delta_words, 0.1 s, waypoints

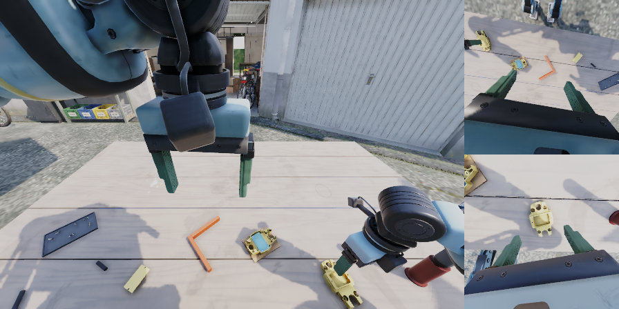R 309 445 170, 0 100 0, 97 0 26, 86. L -37 166 166, 0 100 1, -100 0 7, 96. Base. Camera 563, 0 56 83, 100 0 0

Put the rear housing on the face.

R left 1 down 44 tipaway 0 L left 58 down 46 away 7 cw 3 close 4 B500501500
